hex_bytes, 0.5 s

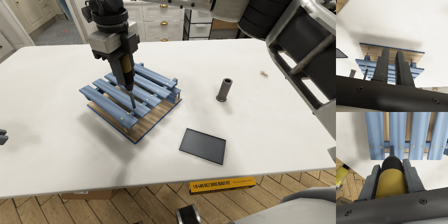R -116 232 334, -1 100 0, 42 0 91, 36. L -378 275 167, 35 87 35, -71 0 70, 12. Base. Head -15 49. Camera 460, 0 75 66, 100 0 0

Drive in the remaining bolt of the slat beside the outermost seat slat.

7FC807831800800800D0A800800800800800800E40800800800800800
